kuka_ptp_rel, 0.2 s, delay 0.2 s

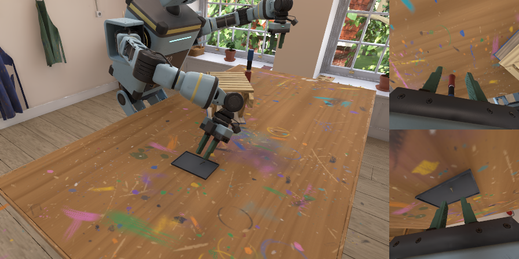R joints 117 34 -110 67 -107 98 141, 586 -402 47, -16 -57 -80, 96 -28 0, 30. L joints 139 60 -91 89 100 -105 1, 521 399 281, 0 -1 -100, -49 -87 0, 52. Torso joints 371. Base. Camera 974 -1011 563, -50 71 -50, 81 58 2

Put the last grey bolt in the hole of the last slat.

R: PTP_REL {A1 -0.82, A2 -0.61, A3 -0.02, A4 -1.04, A5 -0.22, A6 -0.55, A7 -0.01}
L: PTP_REL {A1 -0.07, A2 0.04, A3 -0.03, A4 -0.16, A5 -0.03, A6 0.06, A7 -0.20}
